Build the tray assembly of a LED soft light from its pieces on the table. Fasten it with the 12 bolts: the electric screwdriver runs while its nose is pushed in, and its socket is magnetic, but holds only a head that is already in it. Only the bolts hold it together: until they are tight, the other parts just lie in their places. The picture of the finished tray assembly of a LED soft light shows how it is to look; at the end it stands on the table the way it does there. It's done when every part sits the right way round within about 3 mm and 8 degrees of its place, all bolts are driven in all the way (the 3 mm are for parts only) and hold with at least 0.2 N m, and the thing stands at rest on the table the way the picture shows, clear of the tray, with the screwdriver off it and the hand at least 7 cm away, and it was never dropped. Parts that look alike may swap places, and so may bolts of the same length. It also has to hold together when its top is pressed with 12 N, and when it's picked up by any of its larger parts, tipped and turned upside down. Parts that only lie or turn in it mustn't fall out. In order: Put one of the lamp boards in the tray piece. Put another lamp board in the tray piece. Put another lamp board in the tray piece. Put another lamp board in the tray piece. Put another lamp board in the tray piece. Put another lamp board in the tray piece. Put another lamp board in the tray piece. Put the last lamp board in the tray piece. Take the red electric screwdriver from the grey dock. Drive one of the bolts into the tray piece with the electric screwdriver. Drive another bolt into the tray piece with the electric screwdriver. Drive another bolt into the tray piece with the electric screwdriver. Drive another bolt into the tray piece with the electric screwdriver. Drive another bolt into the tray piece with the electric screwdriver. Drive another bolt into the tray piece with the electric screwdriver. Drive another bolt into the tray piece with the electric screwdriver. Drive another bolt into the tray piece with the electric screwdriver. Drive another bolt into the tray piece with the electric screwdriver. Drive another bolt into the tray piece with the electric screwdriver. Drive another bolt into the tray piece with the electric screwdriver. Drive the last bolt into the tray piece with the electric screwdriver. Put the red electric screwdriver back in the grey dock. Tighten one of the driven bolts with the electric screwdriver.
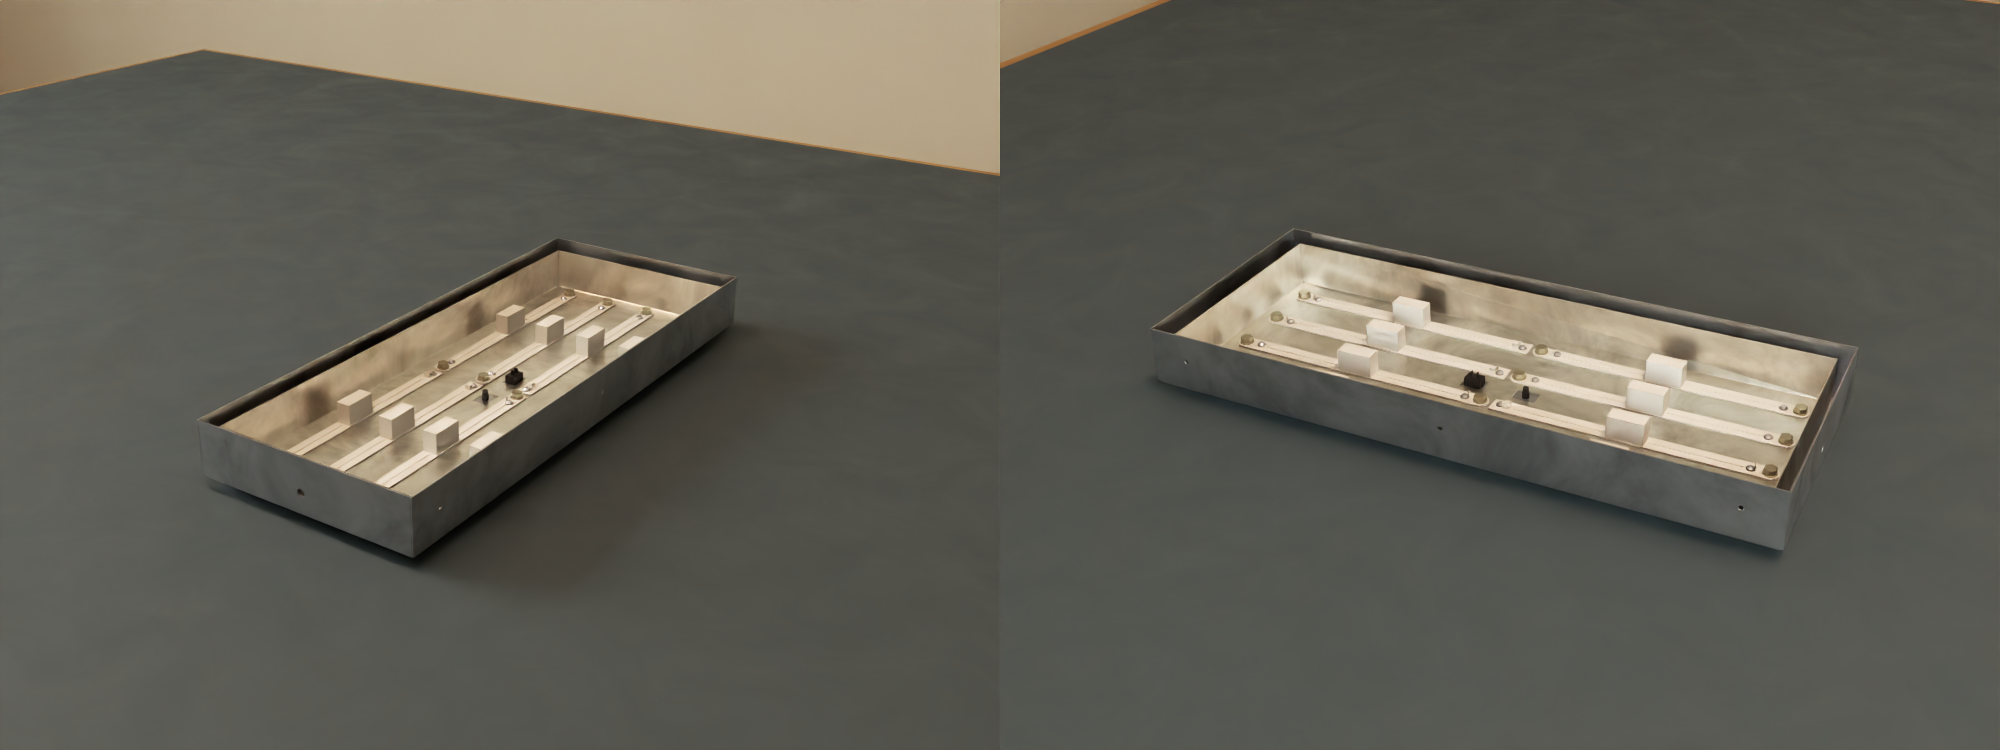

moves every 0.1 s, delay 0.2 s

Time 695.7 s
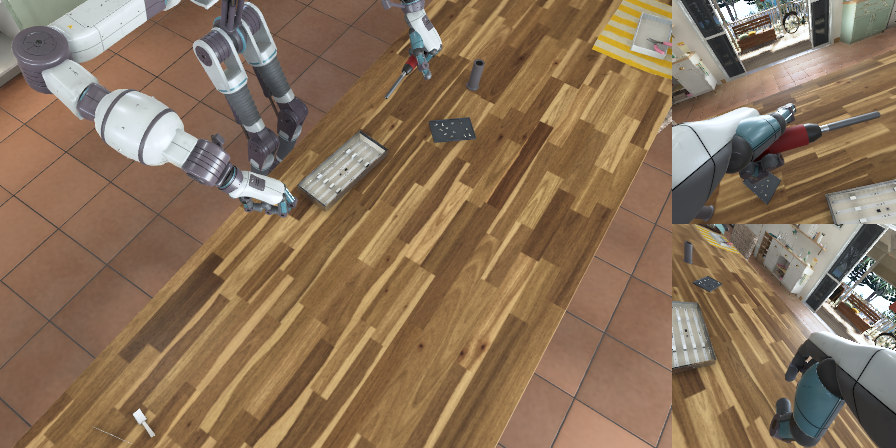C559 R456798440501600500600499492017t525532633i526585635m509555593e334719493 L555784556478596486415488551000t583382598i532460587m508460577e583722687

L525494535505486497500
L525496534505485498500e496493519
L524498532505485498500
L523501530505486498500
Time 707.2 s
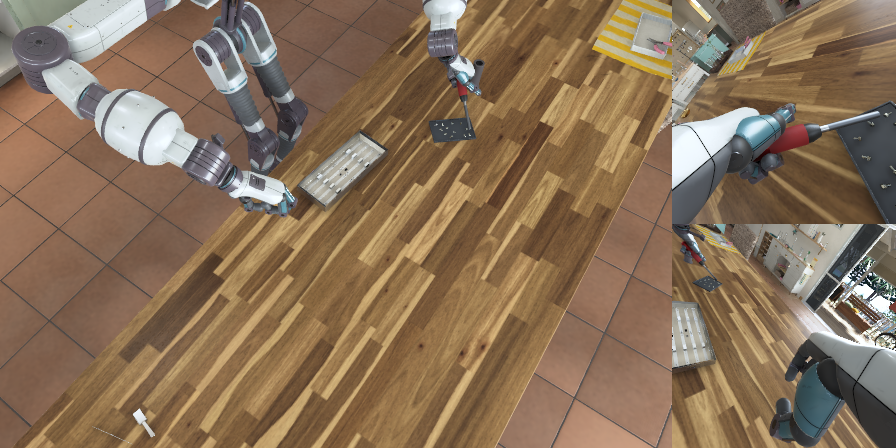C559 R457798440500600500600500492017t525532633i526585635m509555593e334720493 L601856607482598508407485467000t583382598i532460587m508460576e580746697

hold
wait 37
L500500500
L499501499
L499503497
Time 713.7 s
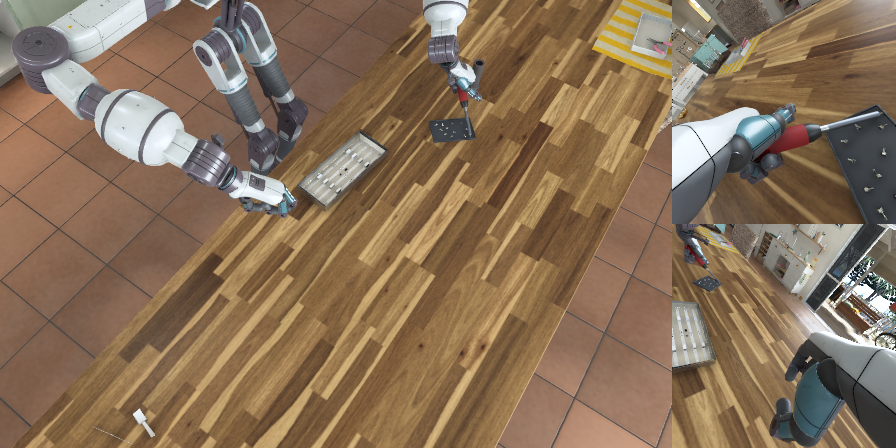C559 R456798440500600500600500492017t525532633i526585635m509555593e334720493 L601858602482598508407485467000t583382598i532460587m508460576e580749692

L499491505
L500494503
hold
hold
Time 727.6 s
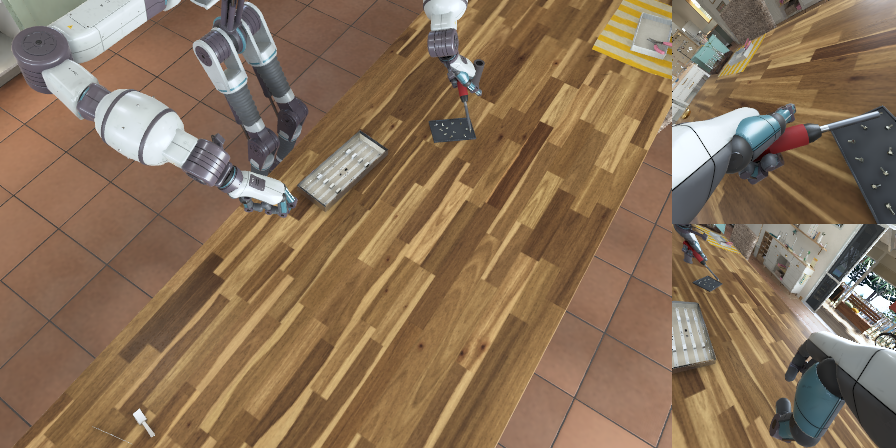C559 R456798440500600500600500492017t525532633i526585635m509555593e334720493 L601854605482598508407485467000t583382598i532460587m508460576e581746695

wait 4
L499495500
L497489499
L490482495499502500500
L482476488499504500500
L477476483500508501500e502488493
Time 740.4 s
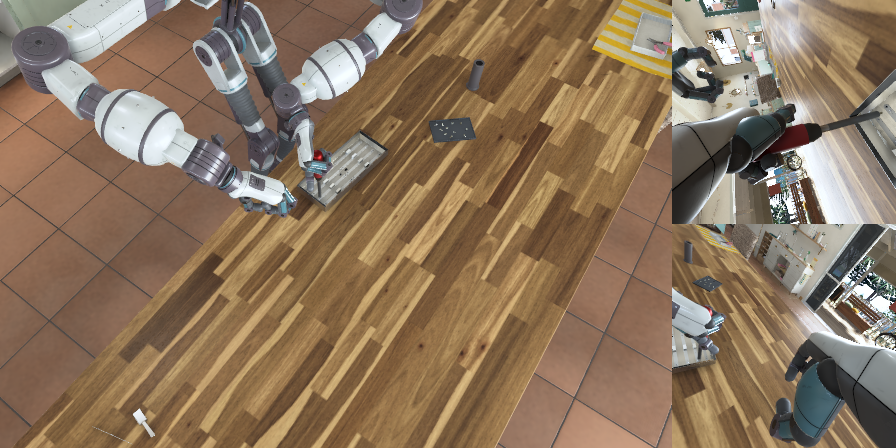C559 R456798440500600500600500492017t525532633i526585635m509555593e334719493 L501822492587539472530501595000t583382598i532460586m508460576e546769603

hold
hold
hold
hold
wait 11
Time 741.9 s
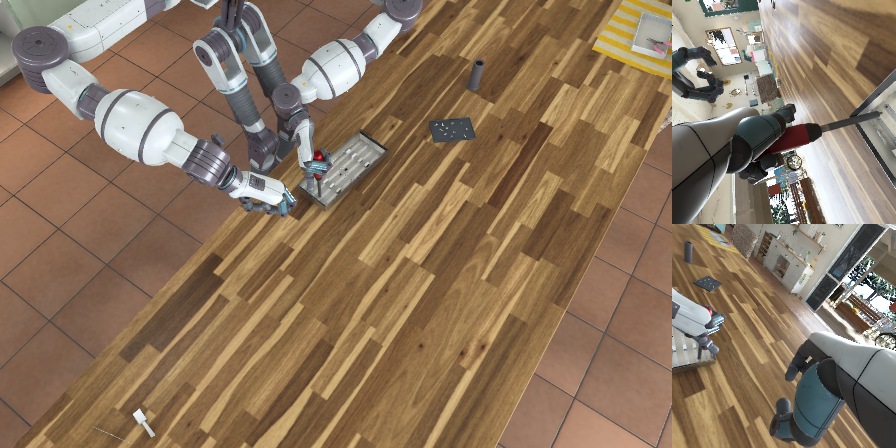C559 R456798440500600500600500492017t525532633i526585635m509555593e334719493 L501822492587539472530501595000t583382598i532460586m508460576e546769603

hold
hold
hold
hold
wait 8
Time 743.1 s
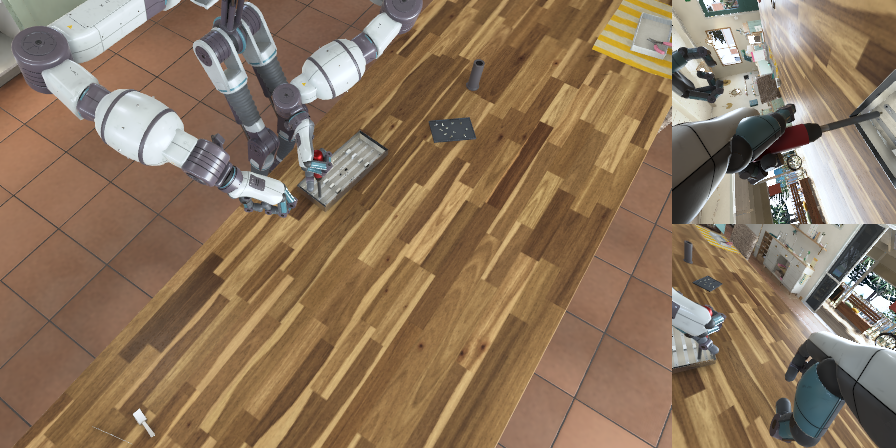C559 R456798440500600500600500492017t525532633i526585635m509555593e334719493 L501822492587539472530501595000t583382598i532460586m508460576e546769603

hold
hold
hold
hold
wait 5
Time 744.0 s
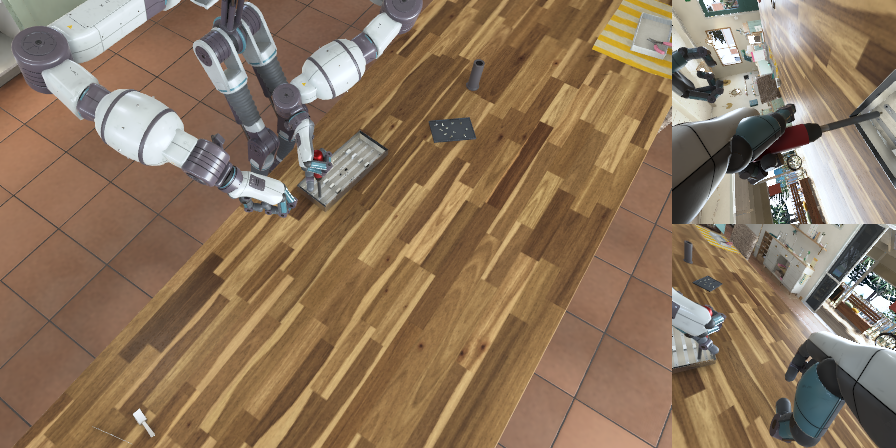C559 R456798440500600500600500492017t525532633i526585635m509555593e334719493 L501822492587539472530501595000t583382598i532460586m508460576e546769603

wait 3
L499500500e499504502
Le498509504
L498501501e498513505
L498502500e497514505
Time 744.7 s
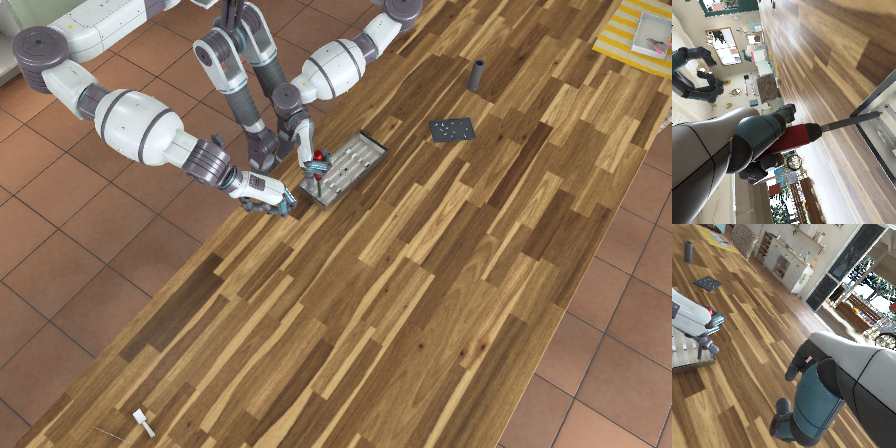C559 R456798440500600500600500492017t525532633i526585635m509555593e334719493 L501822492587539472530501595000t583382598i532460586m508460576e546770603

L497502499e495515505
L497502499e495514505
L496504500e495515505
L498503500e495515506
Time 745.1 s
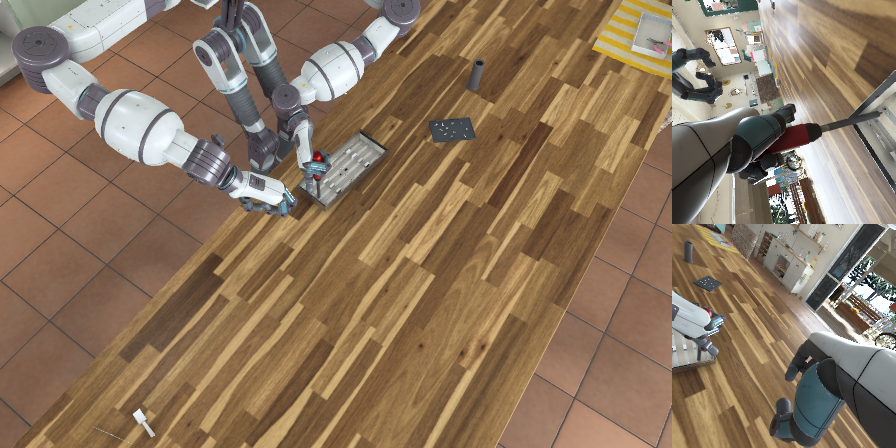C559 R456798440500600500600500492017t525532633i526585635m509555593e334719493 L500822492587539472530501595000t583382598i532460586m508460576e545775605

L499503500e496514506
hold
L500503500
L500501500
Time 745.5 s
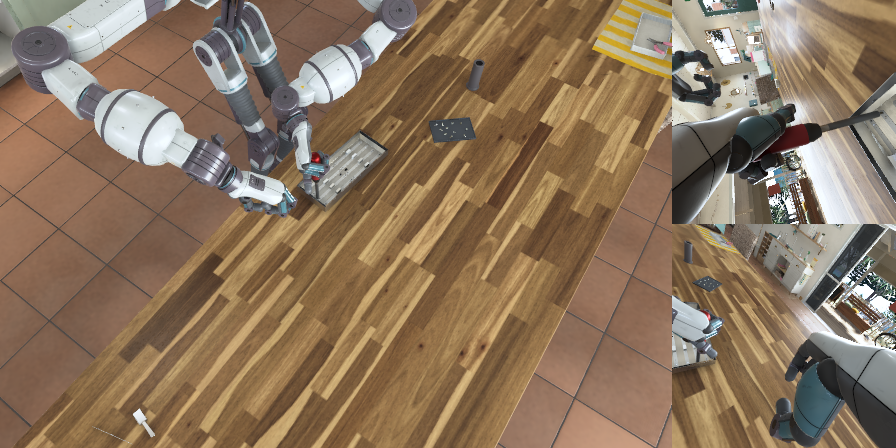C559 R456797440500600500600500492017t525532633i526585635m509555593e333719493 L499824491587539472530501595000t583382598i532460586m508460576e543781607

hold
L499501500
L500501500
hold
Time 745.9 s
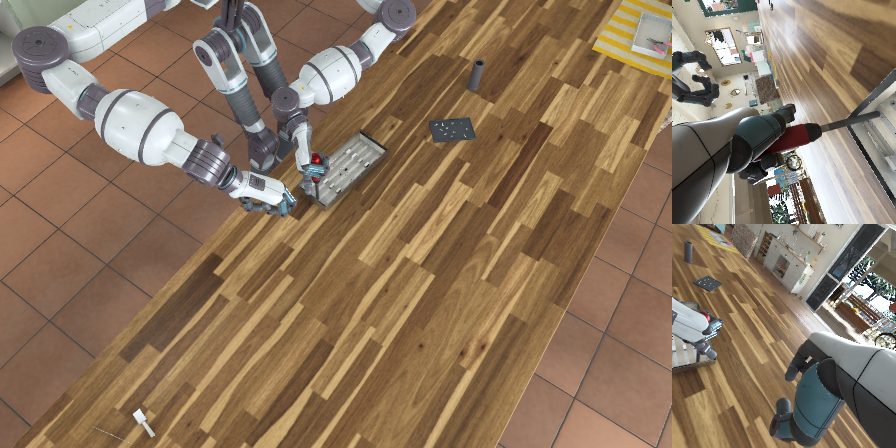C559 R456798440500600500600500492017t525532633i526585635m509555593e334720493 L499825492587539472530501595000t583382598i532460586m508460576e543783607

L500501500
hold
L500500500
hold
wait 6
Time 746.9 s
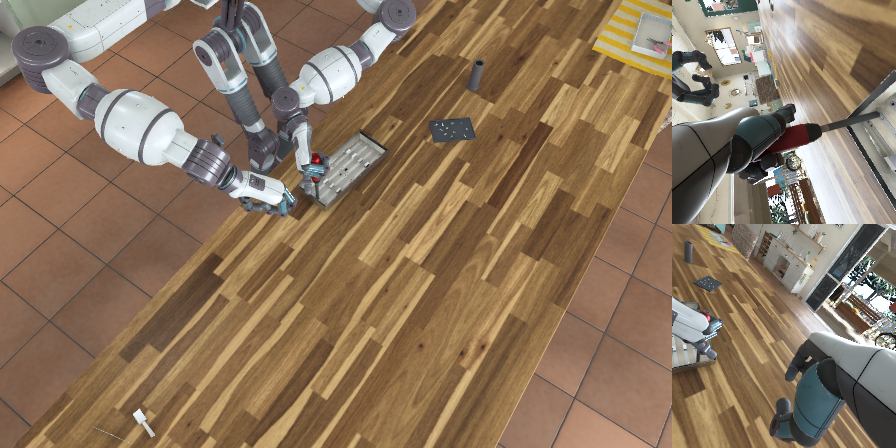C559 R456798440500600500600500492017t525532633i526585635m509555593e334720493 L499825492587540472530501595000t583382598i532460586m507460576e543783608

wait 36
L501500500
L502500499
hold
L501501500
hold
hold
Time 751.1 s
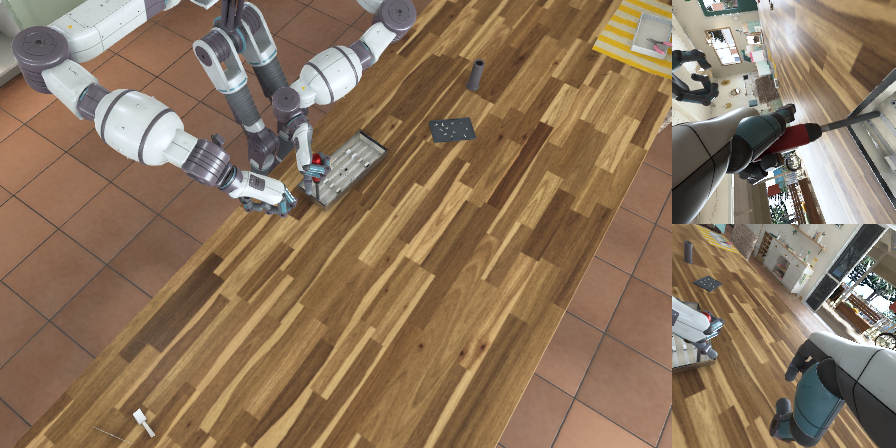C559 R456798440500600500600500492017t525532633i526585635m509555593e334720493 L499825491587540472530501595000t583382598i532460586m507460576e543783608

L500500500
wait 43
L500501500
L500502500
L501503500
L501504500
L501504499
L501504499
L501504500
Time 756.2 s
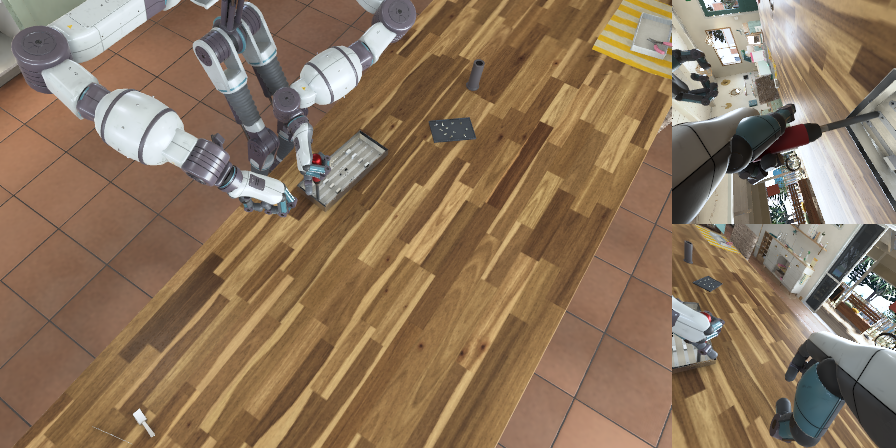C559 R456798441500600500600500492017t525532633i526585635m509555593e334720493 L500826491587540472530502595000t583382598i532460586m507460576e543783608

hold
L501504500
hold
hold
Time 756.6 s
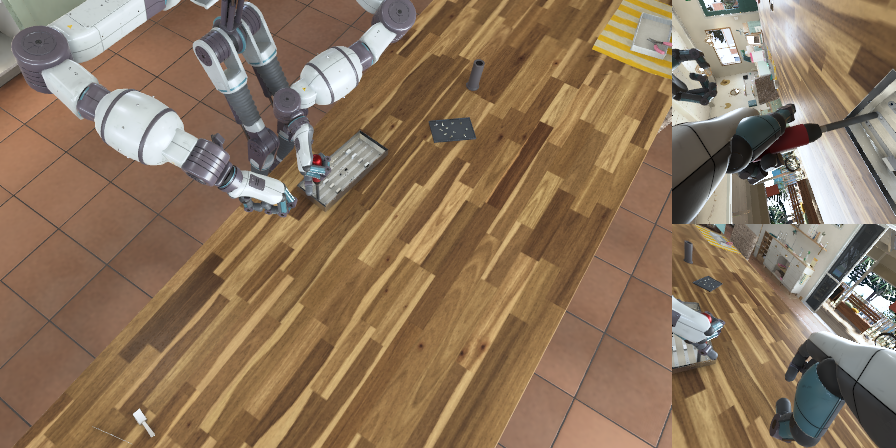C559 R456798441500600500600500492017t525532633i526585635m509555593e334720493 L500826491587541472530502595000t583382598i532460586m507460576e543783608

hold
hold
hold
hold
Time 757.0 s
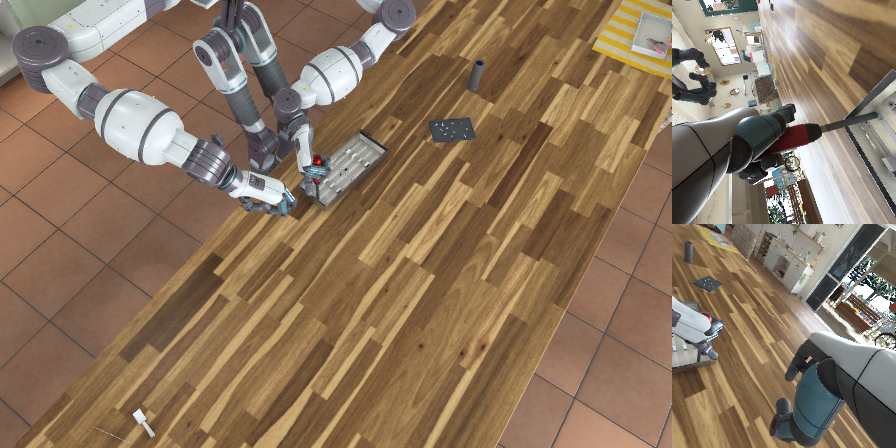C559 R456798441500600500600500492017t525532633i526585635m509555593e334720493 L500827491587541472530502595000t583382598i532460586m507460576e543783608

hold
hold
L500504500
hold
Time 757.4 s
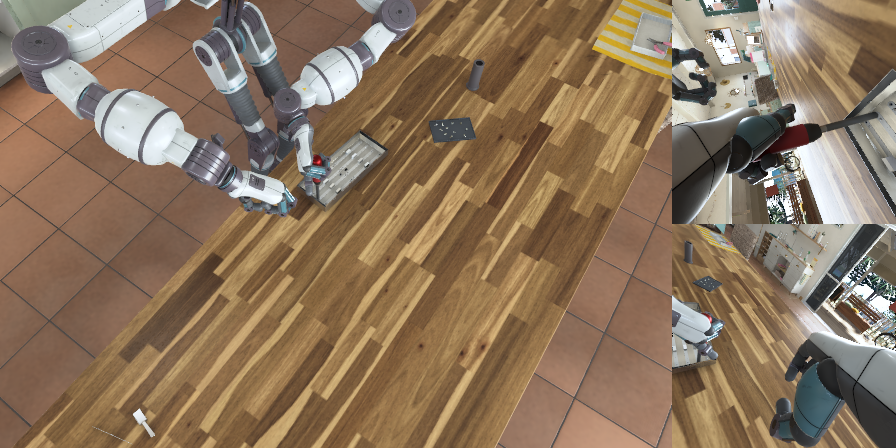C559 R456798441500600500600500492017t525532633i526585635m509555593e334720493 L500827491587541472530502595000t583382598i532460586m507460576e543783608

hold
hold
L501504500
hold
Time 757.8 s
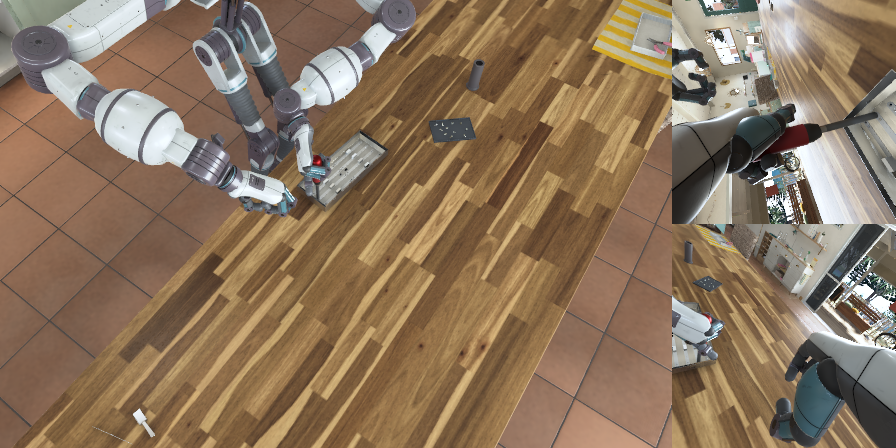C559 R456797441500600500600500492017t525532633i526585635m509555593e334720493 L500827491587541472530502595000t583382598i532460586m507460576e542784608

L501504500
hold
hold
L501504500
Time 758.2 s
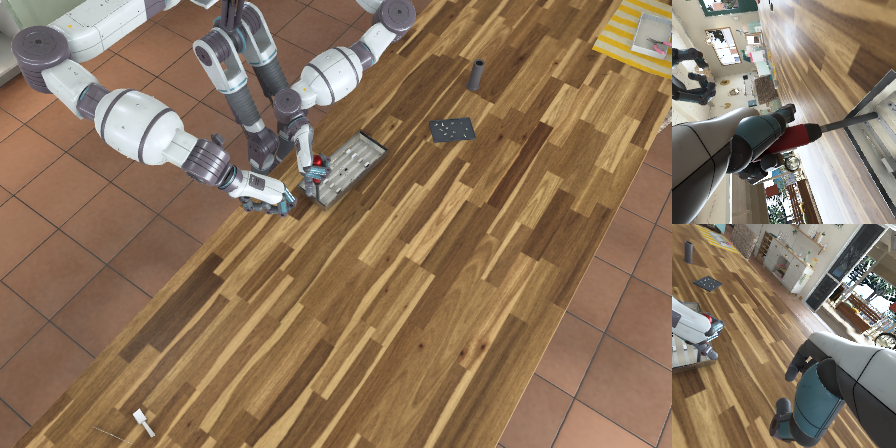C559 R456797441500600500600500492017t525532633i526585635m509555593e334720493 L500827491587541472530502595000t583382598i532460586m507460576e543784608

hold
hold
hold
hold
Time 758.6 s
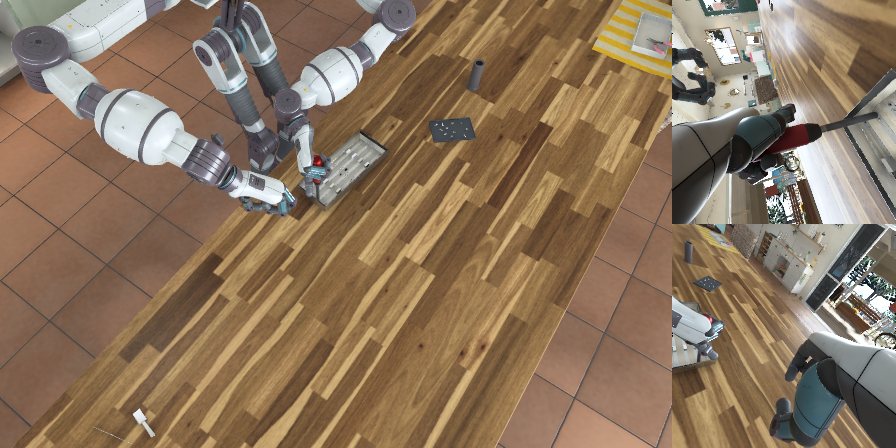C559 R456797441500600500600500492017t525532633i526585635m509555593e334720493 L500827491587541472530502595000t583382598i532460586m507460576e543784608

hold
hold
hold
hold
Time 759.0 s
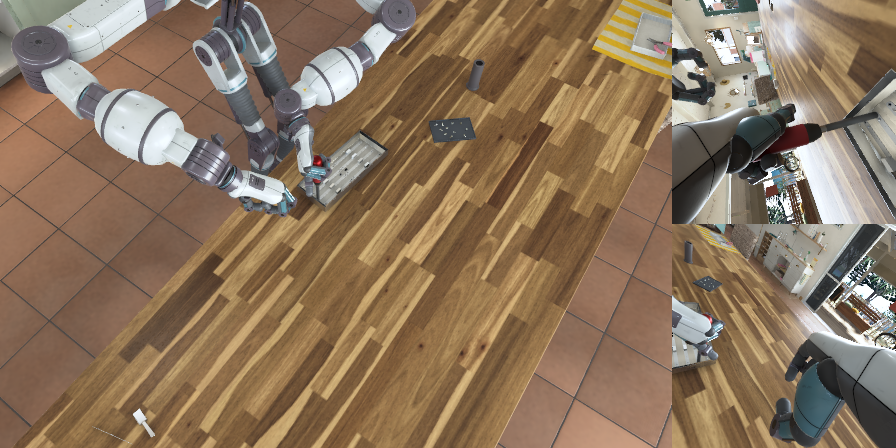C559 R456797441500600500600500492017t525532633i526585635m509555593e334720493 L500827491587541472530502595000t583382598i532460586m507460576e543784608

hold
hold
hold
L501504500
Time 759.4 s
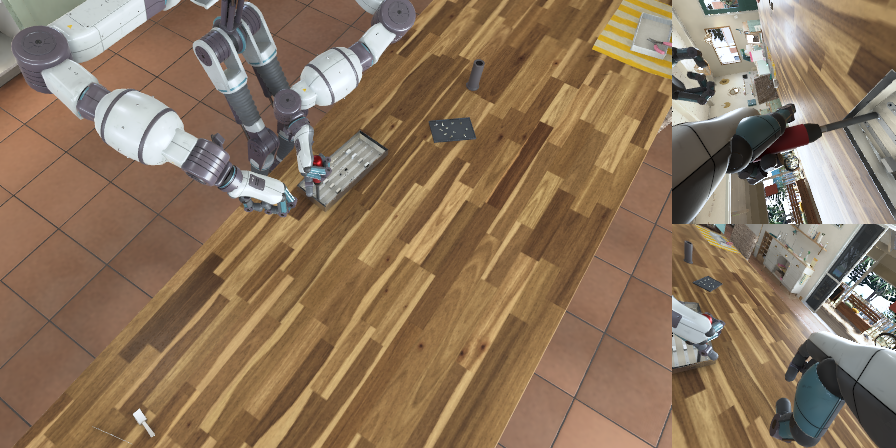C559 R456797441500600500600500492017t525532633i526585635m509555593e334720493 L500827491587541472530502595000t583382598i532460586m507461575e542784608

hold
hold
hold
hold
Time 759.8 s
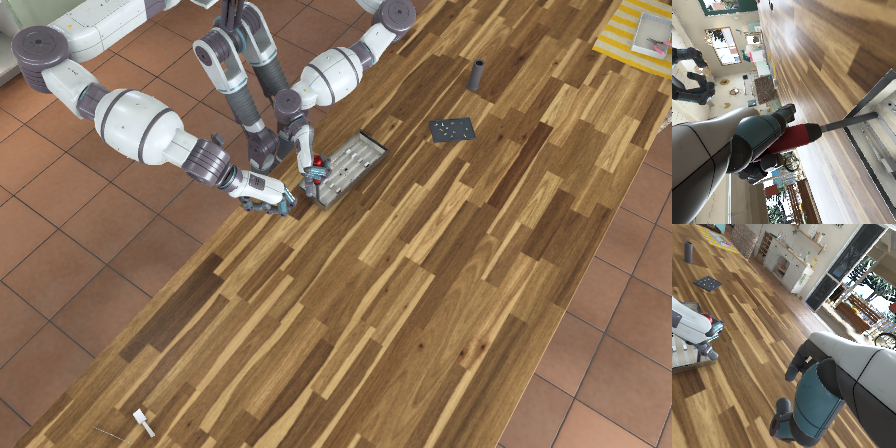C559 R456797441500600500600500492017t525532633i526585635m509555593e334720493 L500827491587541472530502595000t583382598i532460586m507460575e542784608

hold
hold
L503502498501500500500
L507500494504500504500
L514503489507500509500
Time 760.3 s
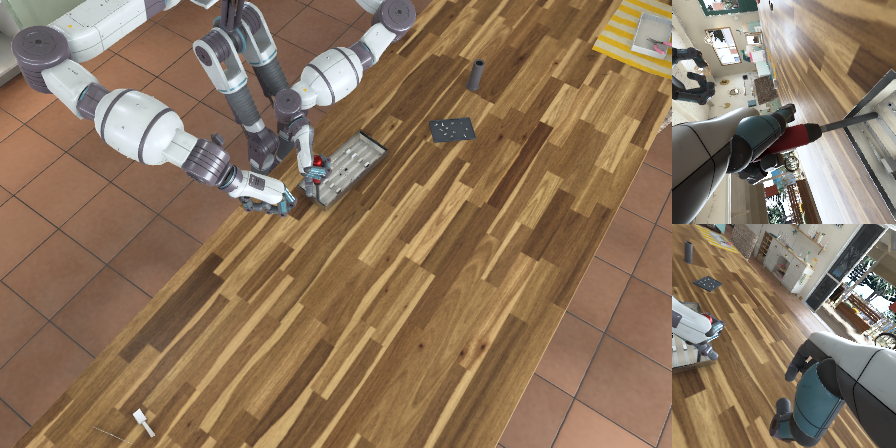C559 R456797441500600500600500492017t525532633i526585635m509555593e334720493 L500828491586542472530501595000t583382598i532460586m507460575e542784608

L520507485510500513500e507492502
L523511485511500516500
L523513486511500516500
L521514487510500516500e505492500
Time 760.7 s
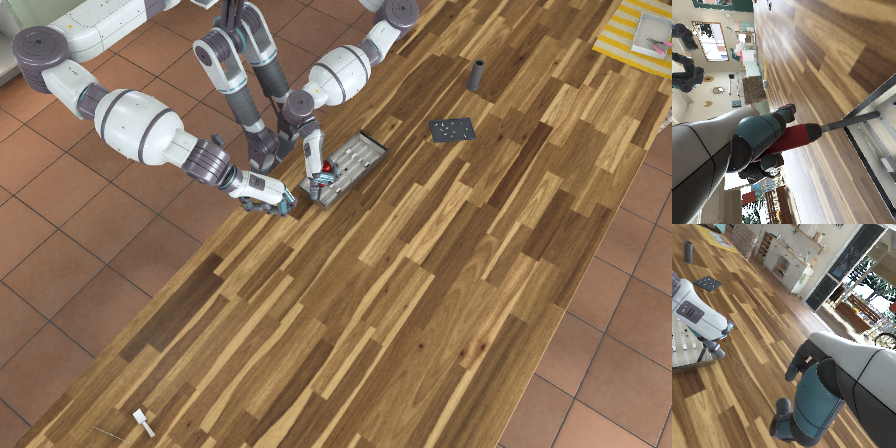C559 R456797441500600500600500492017t525532633i526585635m509555593e334720493 L506830487579557478530494595000t583382598i532460586m507460575e544782609

L518513487509500515500
L513506490506500510500
L507496495
L503490497
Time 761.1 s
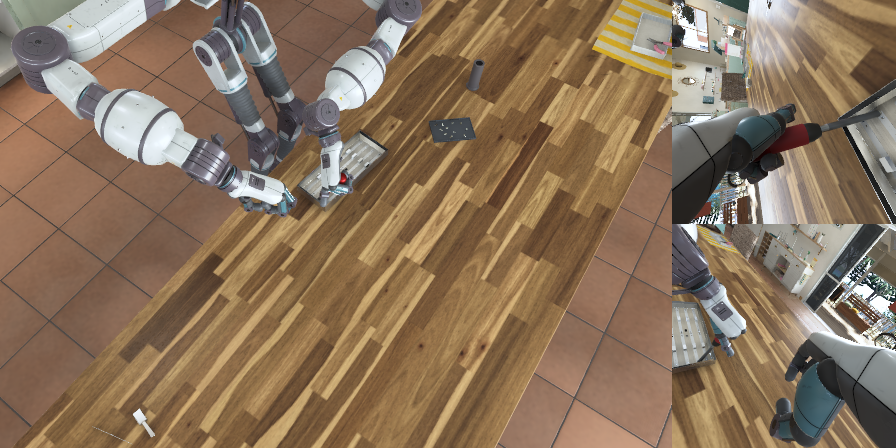C559 R456797440500600500600500492017t525532633i526585635m509555593e333719493 L513836482565575488532487594000t583382598i532460586m507460575e546779609

L504488498500501501500
L504489498
L504491498
hold
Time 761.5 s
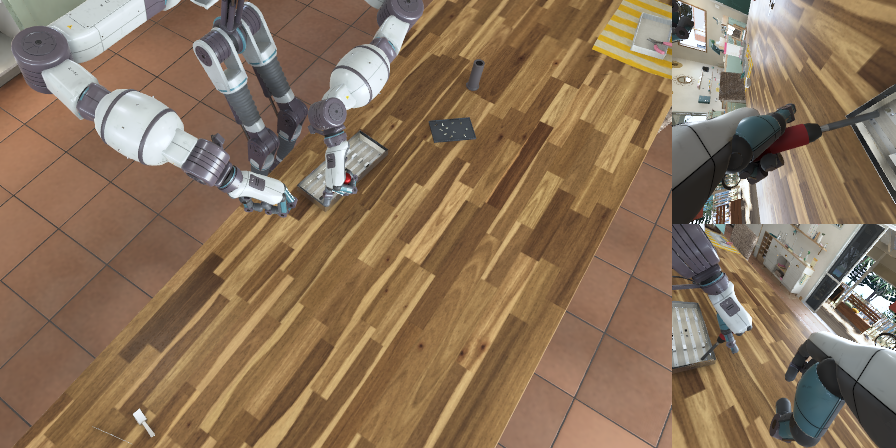C559 R456797440500600500600500492017t525532633i526585635m509555593e334719493 L515833480564576488533487594000t583382598i532460586m507460575e547776608

L500498499
hold
hold
hold
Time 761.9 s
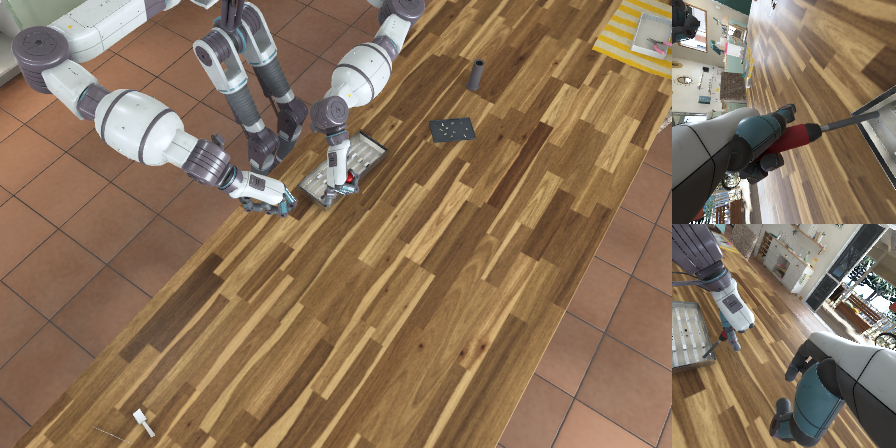C559 R456798440500600500600500492017t525532633i526585635m509555593e334719493 L516831480564576488533487594000t583382598i532460586m507460575e548775608

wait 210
L500498500
L500492500
L503486502
L513480510501499501500
